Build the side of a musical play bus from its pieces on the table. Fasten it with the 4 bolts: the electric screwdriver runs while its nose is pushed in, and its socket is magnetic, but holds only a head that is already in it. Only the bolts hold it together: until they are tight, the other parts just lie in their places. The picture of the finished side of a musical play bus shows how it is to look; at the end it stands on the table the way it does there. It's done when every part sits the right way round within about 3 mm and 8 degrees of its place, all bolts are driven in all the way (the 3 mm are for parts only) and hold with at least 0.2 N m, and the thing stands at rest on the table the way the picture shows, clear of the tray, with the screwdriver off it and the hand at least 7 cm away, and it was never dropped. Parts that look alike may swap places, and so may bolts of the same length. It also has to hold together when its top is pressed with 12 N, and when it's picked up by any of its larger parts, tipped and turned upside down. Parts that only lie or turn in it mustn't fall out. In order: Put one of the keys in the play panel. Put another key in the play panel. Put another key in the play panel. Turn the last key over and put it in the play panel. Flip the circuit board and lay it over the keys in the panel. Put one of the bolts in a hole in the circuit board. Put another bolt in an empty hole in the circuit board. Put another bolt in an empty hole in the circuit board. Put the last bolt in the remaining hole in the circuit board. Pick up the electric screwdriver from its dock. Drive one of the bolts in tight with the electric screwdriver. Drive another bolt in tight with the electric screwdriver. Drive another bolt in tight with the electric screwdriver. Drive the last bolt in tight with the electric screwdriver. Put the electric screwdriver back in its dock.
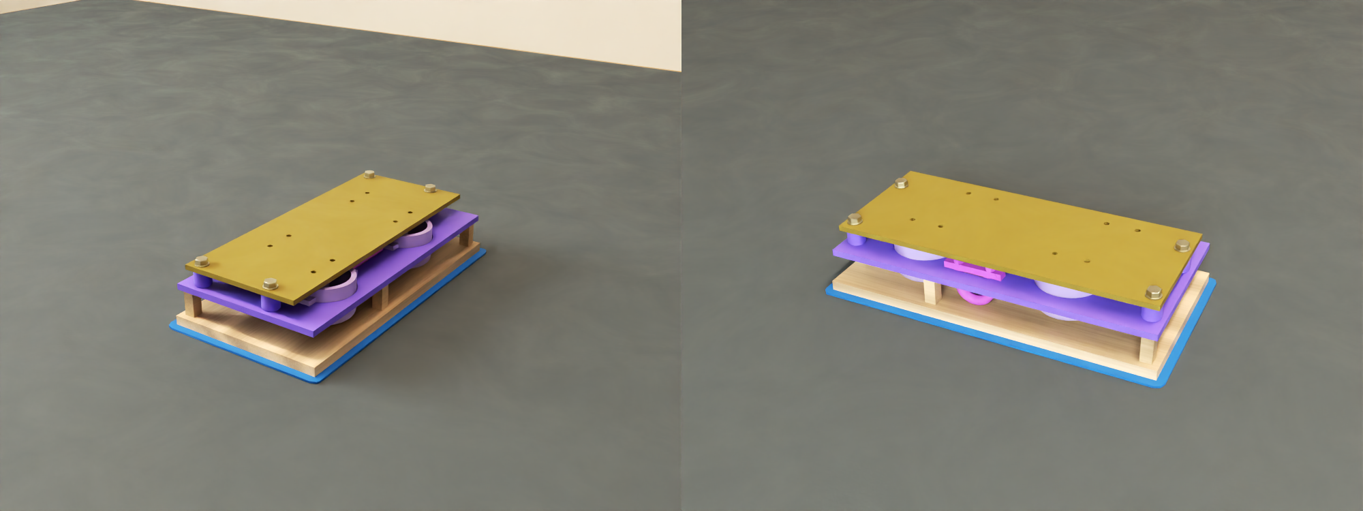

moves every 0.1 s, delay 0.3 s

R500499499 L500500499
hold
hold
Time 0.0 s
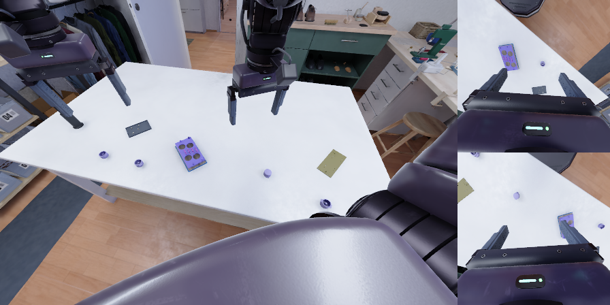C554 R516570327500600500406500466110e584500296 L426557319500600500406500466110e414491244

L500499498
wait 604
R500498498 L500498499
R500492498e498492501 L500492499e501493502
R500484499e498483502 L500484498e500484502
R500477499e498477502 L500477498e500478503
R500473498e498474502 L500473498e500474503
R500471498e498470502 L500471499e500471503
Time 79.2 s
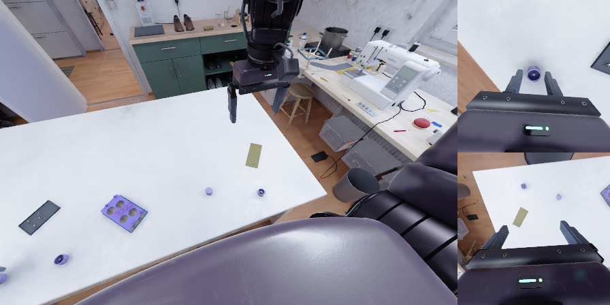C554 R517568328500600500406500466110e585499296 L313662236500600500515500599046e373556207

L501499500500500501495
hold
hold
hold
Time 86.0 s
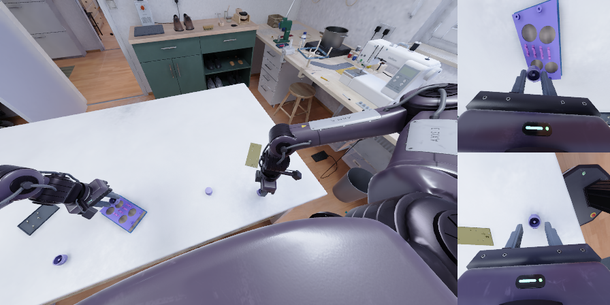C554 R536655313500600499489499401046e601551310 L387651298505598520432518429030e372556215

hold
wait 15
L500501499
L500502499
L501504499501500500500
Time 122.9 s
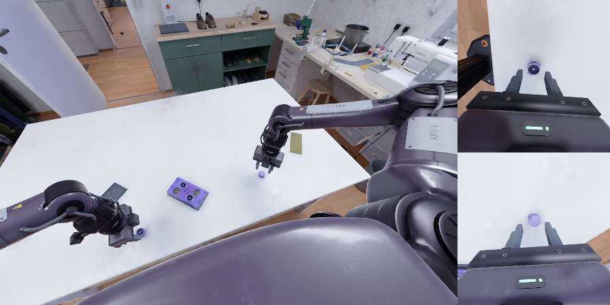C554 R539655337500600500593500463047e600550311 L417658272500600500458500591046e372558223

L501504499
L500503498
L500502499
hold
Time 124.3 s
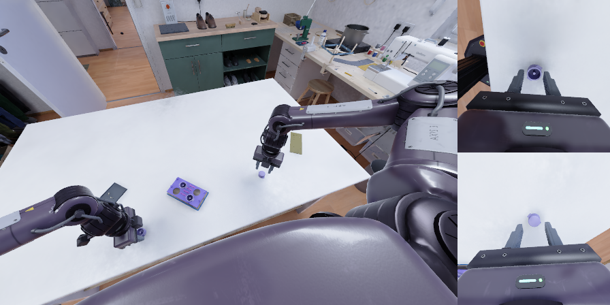C554 R539655337500600500593500463047e600550311 L417663272500600500458500591036e372560223

L500499499500500500495
hold
L500500500
hold
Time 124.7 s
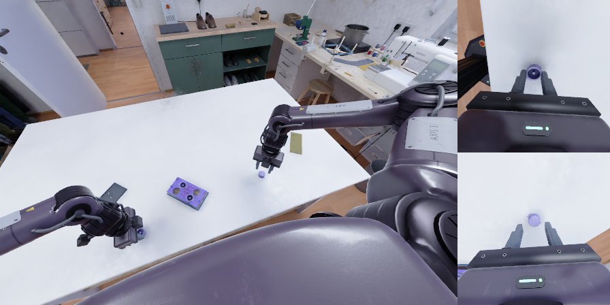C554 R539655337500600500593500463047e599550311 L418663272500600500458500591031e372560224

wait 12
L501499499
L501495500
L501488500501501500500
L502479503501509500500
L503472507501519500500
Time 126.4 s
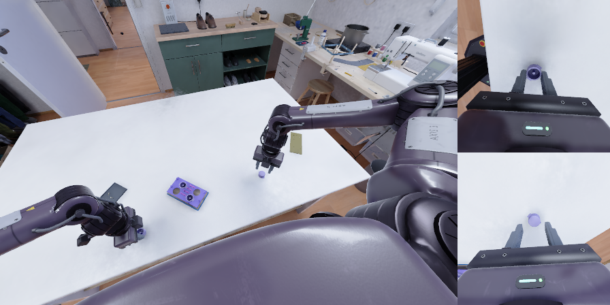C554 R539655337500600500593500463047e600550311 L418663272500600500458500591030e372560224

L505475509501526500500
L507483510502530500500
L508491511502531500500e502494512
Re498500502 L508495512502531500500
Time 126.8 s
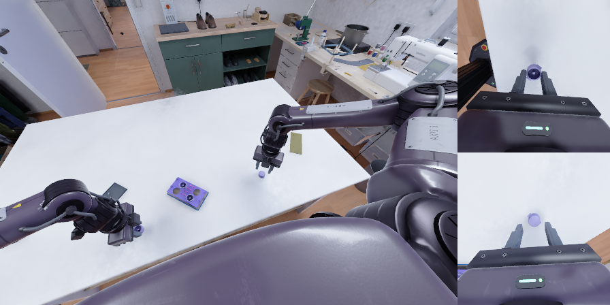C554 R539655337500600500593500463047e600550311 L418654274500600502472499596030e372557223

L508497513503530500500
L508498513503530500500e502497513
R500498500 L508498512502531500500
L508499512502531500500
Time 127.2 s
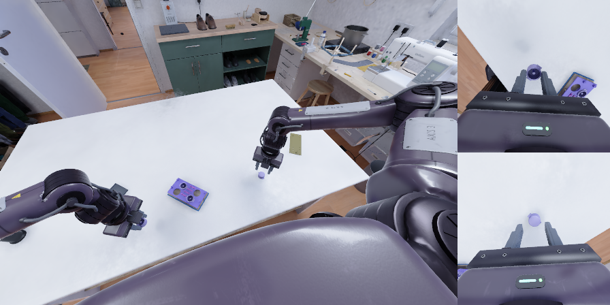C554 R539656337500600500593500463047e599551312 L422651279502600504519496598031e372556227

L507500512503530500500
L507501511503530501500
L508500511503531501500
L508499512503531501500
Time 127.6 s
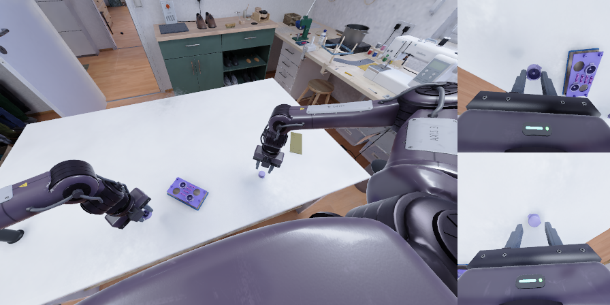C554 R539654337500600500593500463047e600551311 L425649285504600506562493578031e373554232

L508499511503530501500e504495514
Re497498503 L508499510504530501500
L507499511504531501500
L508500511504531502500
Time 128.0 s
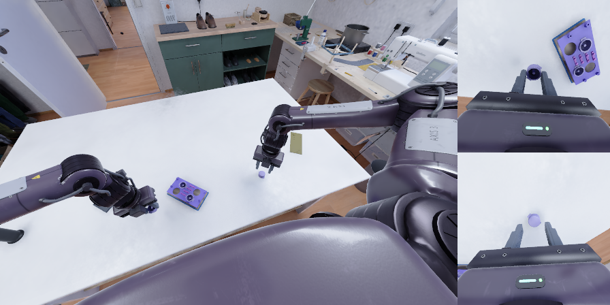C554 R539655337500600500593500463047e600551311 L428649291506600508591491541030e375554237

L508501511504530502500
L508500512504530502500
L508500512504531502500
L508499512504531502500
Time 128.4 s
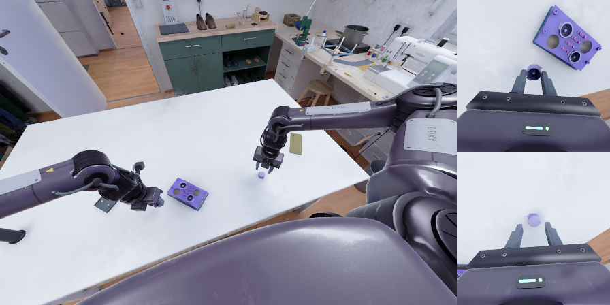C554 R539656337500600500593500463047e600552311 L432650296508599510600493494030e377552242

L508498512505531502500
L507499511505530502500
L507501511505530502500
L507502511505530502500
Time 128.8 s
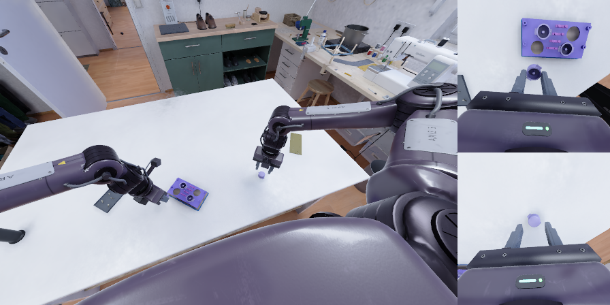C554 R539656337500600500593500463047e600552311 L435651302510599512586497449031e379551248

L508503511504530502500
L508503512504530502500e510495515
Re498500502 L508505510504526502500
L506507507504520502500
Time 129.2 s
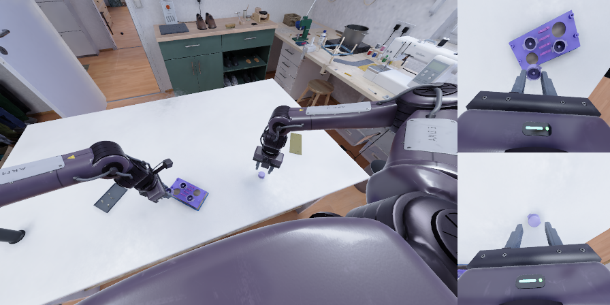C554 R539656337500600500593500463047e600552311 L439651308513598514548506412031e382550253

L503507503502512501500
L500507499
L499503498
hold
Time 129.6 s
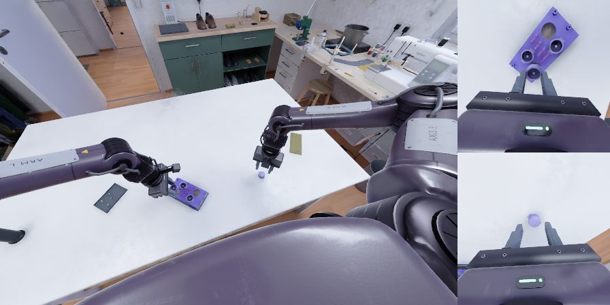C554 R539656337500600500593500463047e599551311 L442654312515598514516512402030e385549257

hold
hold
hold
hold
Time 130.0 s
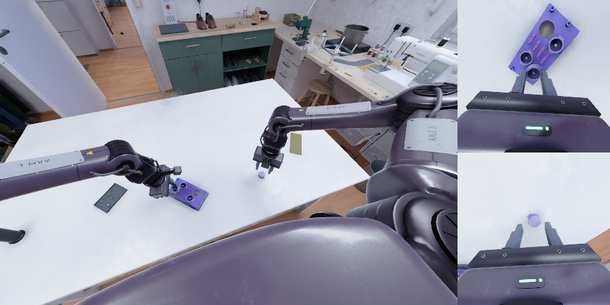C554 R539656336500600500593500463047e600551311 L442655312515598513512512401030e385549258

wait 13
L500501499
L499502499
L499502499
L499503498500500499500
L499504497
L498505497
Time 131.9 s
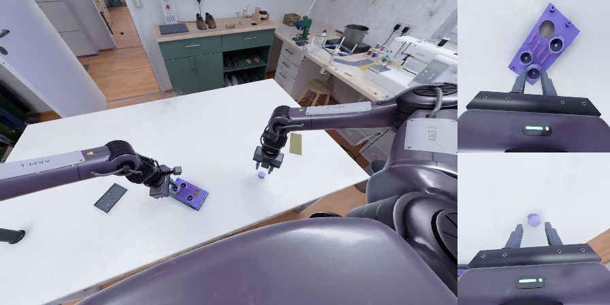C554 R539656337500600500593500463047e600551311 L442656312515598513512512401030e385550258

L498505497498501502500
L499503498496500505500
L501502499494500507500
L501504499494500507500
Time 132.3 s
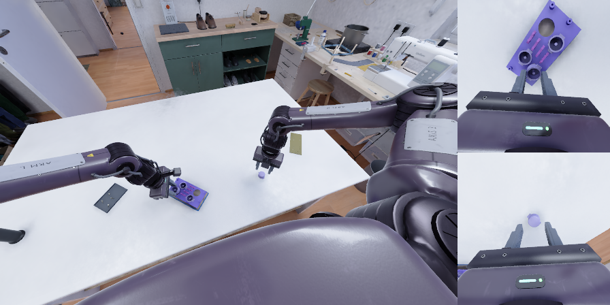C554 R539656337500600500593500463047e600551311 L441658312515598513512511401030e386551259

L501504499495500505500
L500504500497500504500
L500503500498500503500
L501502500498500502500
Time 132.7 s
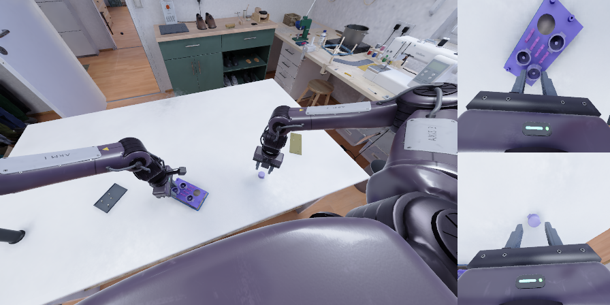C554 R539656336500600500593500463047e599551311 L441660312507600505511504401030e390550265

L500502500498500502500
hold
L500500499
hold
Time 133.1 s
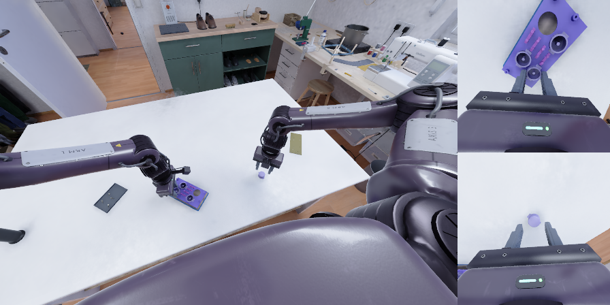C554 R539656336500600500593500463047e600551311 L442661312502600500511500401030e395551269

hold
hold
hold
hold
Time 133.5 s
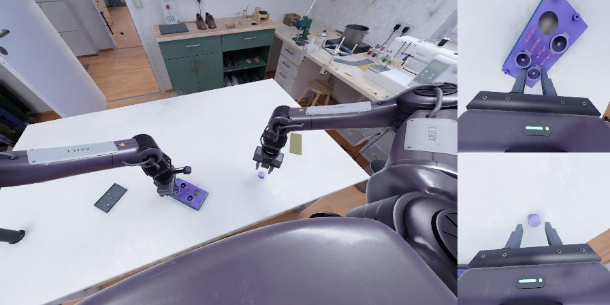C554 R539656336500600500593500463047e600551311 L442662312501600499511499401030e396551270

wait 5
L500500499500500500515
L500500499500500500506
hold
hold
L500500499500500500495
L500500499500500500496
hold
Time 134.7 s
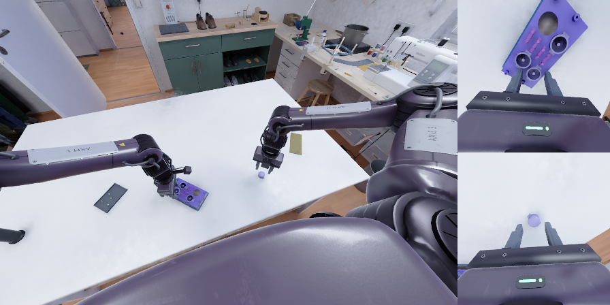C554 R539656336500600500593500463047e599551311 L442662312501600499511499401040e396551270

L499499499
hold
hold
hold
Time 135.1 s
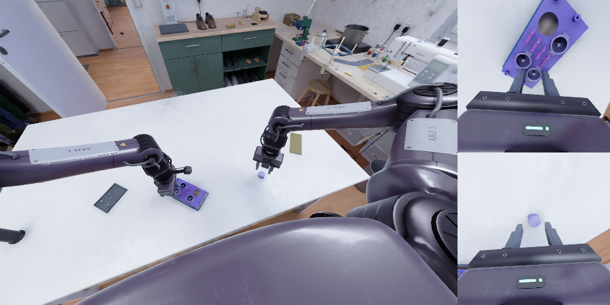C554 R539656336500600500593500463047e599551311 L442662312501600499511499401040e396552270

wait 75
R500500499
R501502499
R500506498500501500500
R499509497
R500510497500501500500
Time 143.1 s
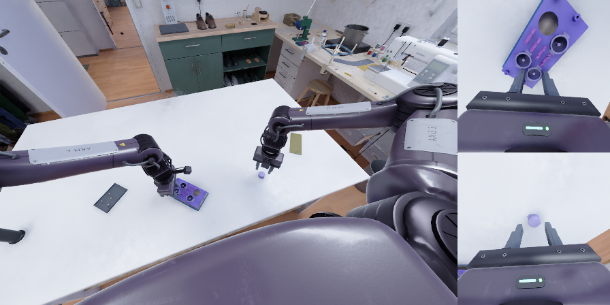C554 R539656337500600500593500463047e599551311 L442662312501600499511499401036e396551270

R500510497
R499510498500501500500
R499510499
R499508500
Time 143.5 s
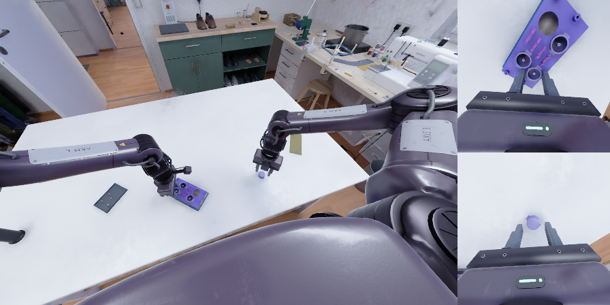C554 R540660336500600500592500462047e599553311 L442662312501600499511499401036e396551270

R500506499
R501503499
R500501499
hold
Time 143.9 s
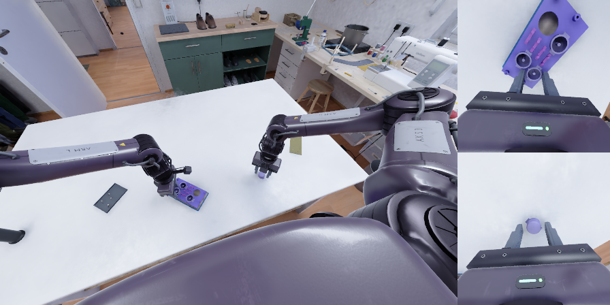C554 R539665336500600499592500461047e597555312 L442662312501600499511499401036e396551270

hold
R499499499500500500495
hold
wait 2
R500499499500500500495
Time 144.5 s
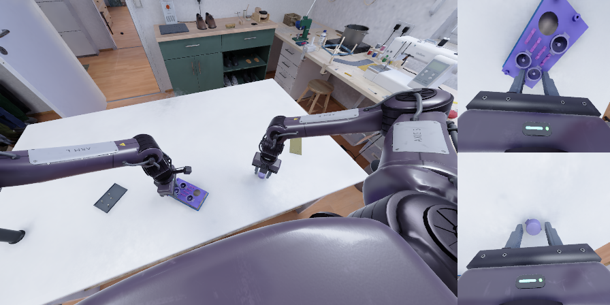C554 R539666336500600499592500461047e597555312 L442662312501600499511499401036e396551270

R500499499500500500495
R500499499501500499495
R500499499501500499495
R499499499500500500495
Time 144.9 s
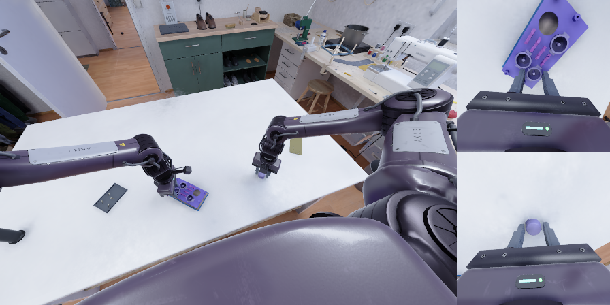C554 R539666336500600499592500461037e597555313 L442662312501600499511499401036e396551270

R499499499500500500495
hold
R500499499500500500495
hold
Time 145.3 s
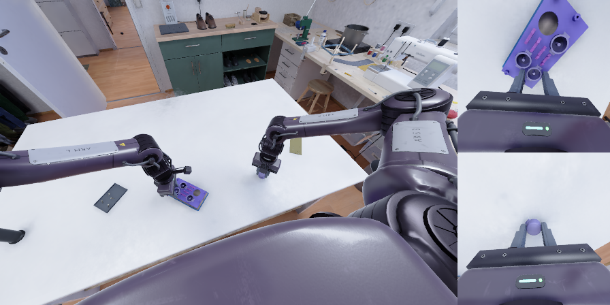C554 R539666336500600500592500461031e597555313 L442662312501600499511499401036e396551270

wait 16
R500497498 L500497499
R500492498 L501491499
R498483498500501502500 L502483499501500499500
R494469496498503505500 L504472499502499495500
R487462494495506509500 L507463497503498489510
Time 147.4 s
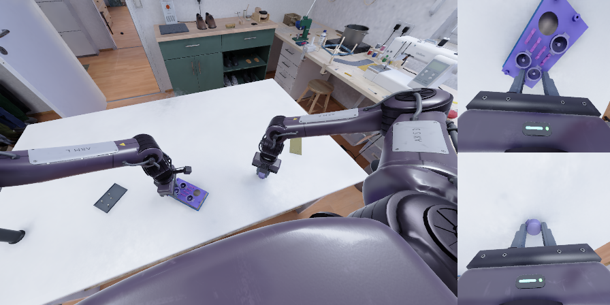C554 R539665336500600500592500461031e597555312 L442662312501600499511499401036e396551270

R478464492491510516500 L512457497506496481500
R470469491489513521500 L517454496508495475500
R468473490487514523500 L519454495508495472500
R467474489485514524500e512501486 L520455496508495470500
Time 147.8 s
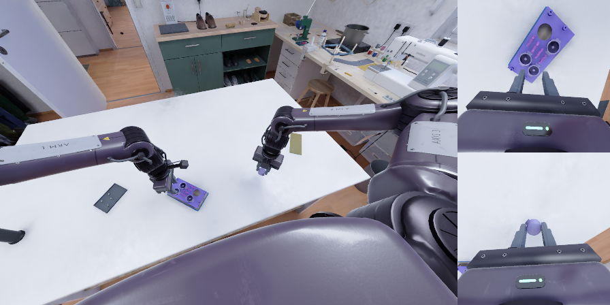C554 R536654335492600496590506456031e602552308 L444650312509600502513501401036e390546264

R467475489484514524500 L521457498508496469500e480510453
R467474488483512523500e507505491 L521457499507496469500
R467475487482512523500 L520457500506496469500e491512465
R468476486481511522500 L519460498506497471500
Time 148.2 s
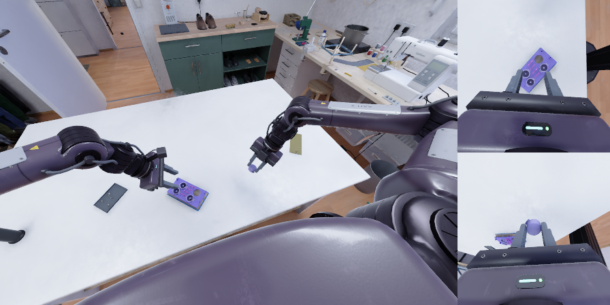C554 R523640331458589483573522436031e609552301 L452629311547586517523507403046e376547241

R467475488480509522500 L517462497506497474500
R467477488479508522500 L514470496504498479500
R468477487478507522500 L509480497502499486500
R469476487477506521500 L505489498501499492500
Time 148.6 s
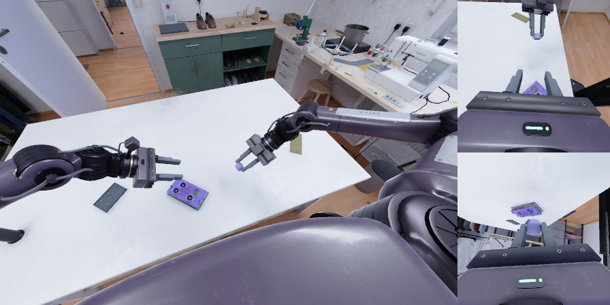C554 R508629325428563472552523418031e613554297 L461610311578555528531505405046e372552225

R468477488477504521500
R468477489477502521500
R468476489476501521500
R470477489478500519500
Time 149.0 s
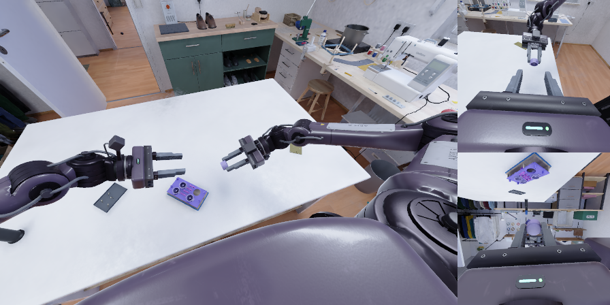C554 R494618320410526465538507408031e611560299 L466600310588535532534502406046e371555219

R473480490481500517500
R479485492485500513500e479529505
R486490494490500509500
R492494496495500505500
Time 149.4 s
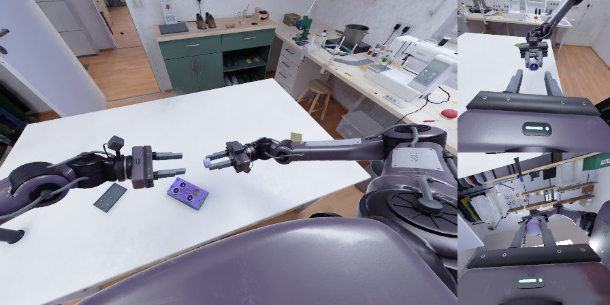C554 R480608315408485464538485409031e604573303 L466600310588535532534502406046e372555219

R497498497498500502500
L501499499
hold
hold
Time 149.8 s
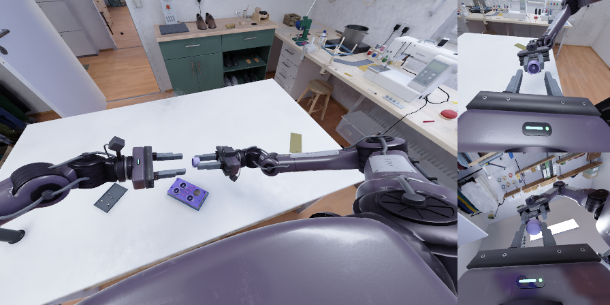C554 R474604313412466467541476412031e598582305 L466601310588534532534502406046e372555219

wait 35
L501500499
L502501499
L504502500
L507503501500501499500
L509504501
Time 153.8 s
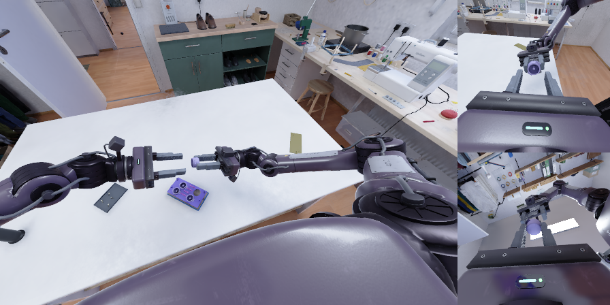C554 R473604313412466468541476412031e597583305 L466601310588534532534502406046e372555219

L509504501
L507502501
L506501501
L505501501
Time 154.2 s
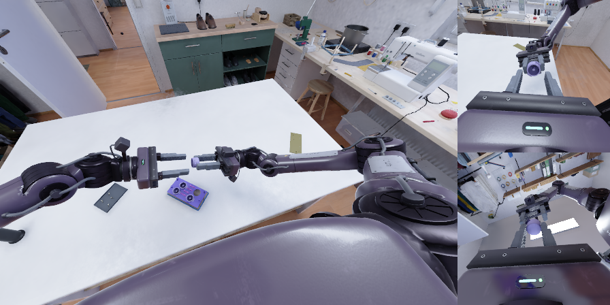C554 R473604313412466468541476412031e597583305 L468602311589534532533501406046e372556222

L503501501
L502500500
L501499499
hold
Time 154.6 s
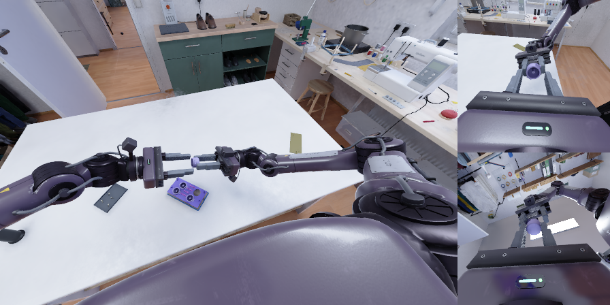C554 R473604313412466468541476412031e597583305 L471603312589534532533501406046e372557225

L500499499501500499495
hold
L500500499500500500500
L500499499500500500495
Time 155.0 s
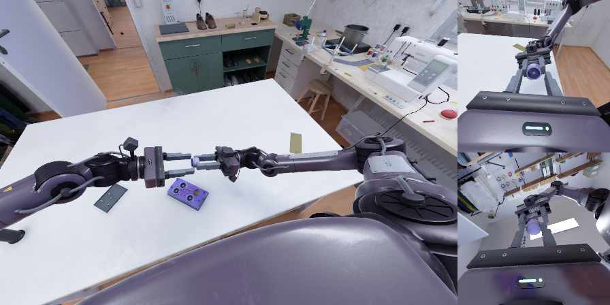C554 R473604313412466468541476412031e597583305 L471603312589533532533502406046e372557225

hold
L501499499500500500495
hold
L500500499500500500495
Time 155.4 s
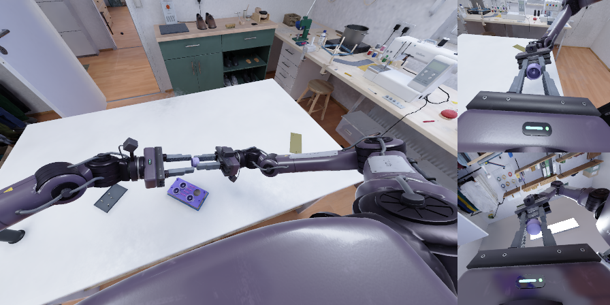C554 R473604313412466468541476412031e597583305 L471603312589533532533502406037e372557225

hold
hold
L500499499
L500499499500500501495
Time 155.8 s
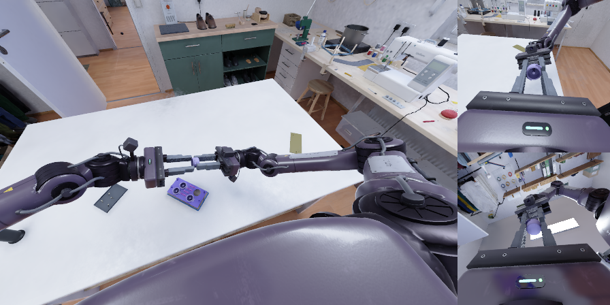C554 R473604313412466468541476412031e597583305 L471604312589533532533501406031e372557225

hold
hold
hold
R501499499500500500516
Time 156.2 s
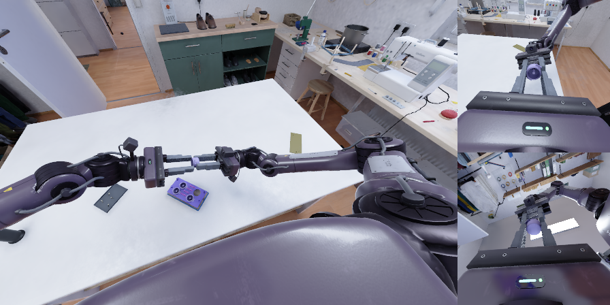C554 R473604313412466468541476412031e597583305 L471603312589533532533502406031e372557225

hold
hold
hold
hold
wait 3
